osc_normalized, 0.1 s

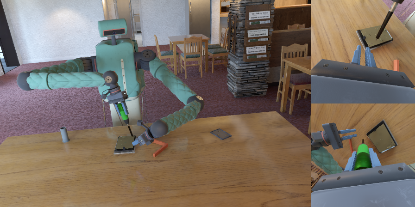R 712 71 245, 18 24 -95, -48 -83 -30, 35. L 795 125 96, -47 -66 -59, -81 58 0, 14. Base. Camera 2023 222 828, -92 2 -38, 6 100 -8

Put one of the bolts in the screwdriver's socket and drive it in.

[-0.117, 0.032, -0.011, -0.063, 0.046, 0.000, 0.99, -0.105, -0.062, -0.004, 0.015, -0.008, -0.024, 0.82, 0.000, 0.000, 0.000]
